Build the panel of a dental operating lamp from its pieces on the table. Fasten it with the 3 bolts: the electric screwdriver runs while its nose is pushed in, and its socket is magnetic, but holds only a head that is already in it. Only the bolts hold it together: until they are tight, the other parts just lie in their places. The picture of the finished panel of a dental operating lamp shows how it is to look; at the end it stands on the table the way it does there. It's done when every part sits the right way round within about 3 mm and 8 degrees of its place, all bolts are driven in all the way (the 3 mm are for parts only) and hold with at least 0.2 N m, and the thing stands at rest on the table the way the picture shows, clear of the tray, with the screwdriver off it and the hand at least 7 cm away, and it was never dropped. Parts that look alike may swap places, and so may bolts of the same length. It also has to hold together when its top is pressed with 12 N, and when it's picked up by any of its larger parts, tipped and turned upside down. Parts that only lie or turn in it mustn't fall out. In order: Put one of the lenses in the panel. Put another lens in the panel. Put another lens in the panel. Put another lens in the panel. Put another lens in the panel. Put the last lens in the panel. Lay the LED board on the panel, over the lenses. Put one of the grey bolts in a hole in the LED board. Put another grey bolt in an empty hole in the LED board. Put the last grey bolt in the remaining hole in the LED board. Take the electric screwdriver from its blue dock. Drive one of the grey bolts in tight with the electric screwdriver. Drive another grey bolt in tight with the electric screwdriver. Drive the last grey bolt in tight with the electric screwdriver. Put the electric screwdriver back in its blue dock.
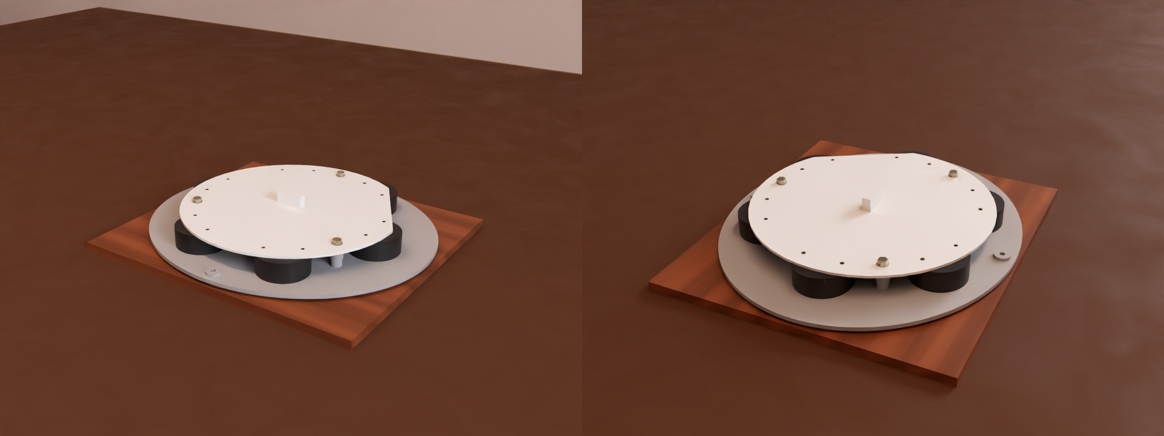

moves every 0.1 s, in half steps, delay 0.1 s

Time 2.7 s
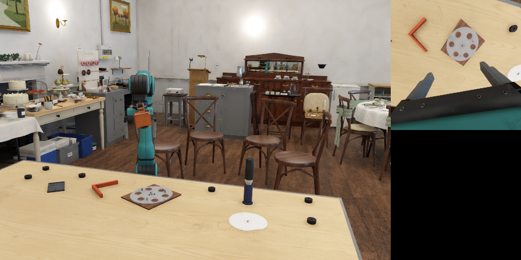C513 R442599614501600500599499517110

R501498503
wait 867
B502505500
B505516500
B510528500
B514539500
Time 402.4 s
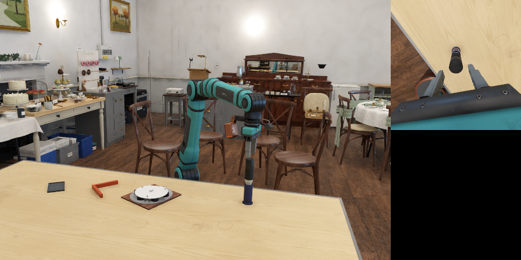C513 R564615605500600500450500414057

hold
hold
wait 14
R497500501
R497508501
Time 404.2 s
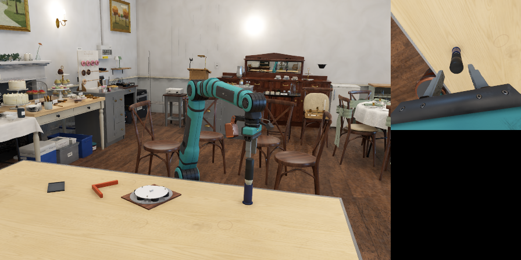C513 R564615605500600500450500414057

R495522502501500498495
R495542502
R496560503500500500496
R498580504
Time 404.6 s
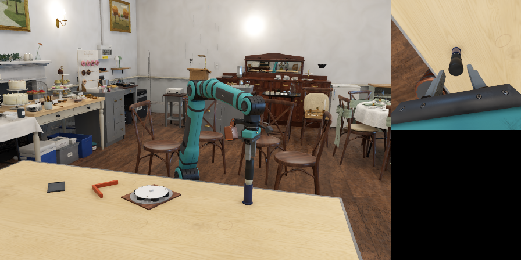C513 R564621605501600501450501414048

R498586504
R498584504
R497568501
R497550501
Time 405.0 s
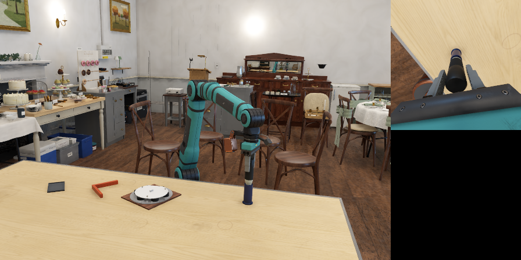C513 R564635606500600501450501414048

R497530501
hold
hold
hold
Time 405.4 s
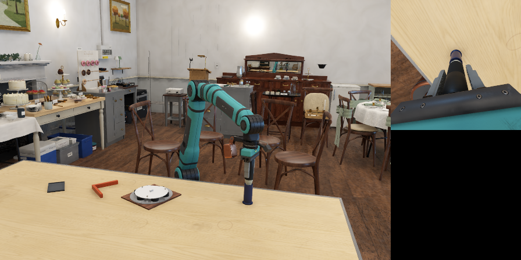C513 R564639605500600501450501414048

R499498502498500499496
hold
R499498502500500500460
R497498501500500500460
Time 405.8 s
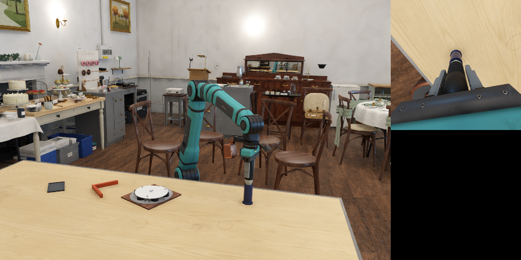C513 R564639605500600500450500414038

R499498502500500500490
R498498504500500500490
R498498504500500500490
hold
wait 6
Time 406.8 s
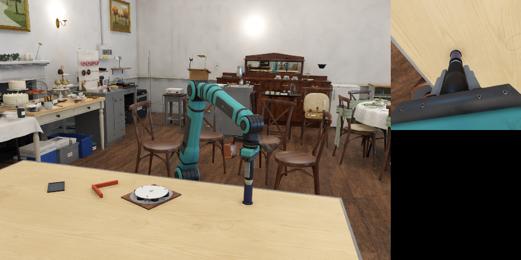C513 R564639605500600500450500414038

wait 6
R499492502
R499482502
R498464504
R498442504
R498418504
R499404502
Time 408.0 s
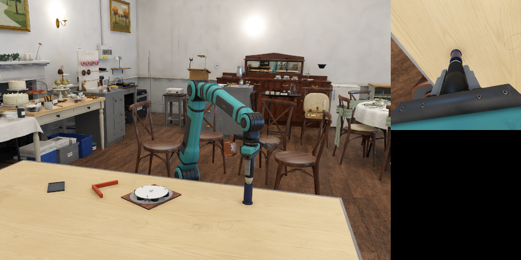C513 R564634606500600500450500414038

R500402500
R498410499
R498430499
R497450501
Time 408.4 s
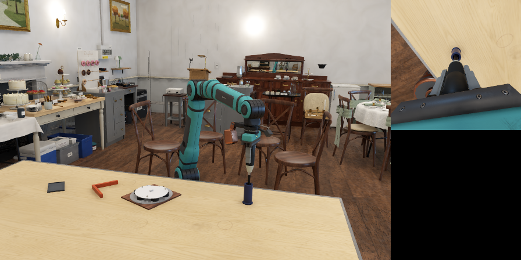C513 R564619605500600500450500414038

R497470501
hold
hold
hold
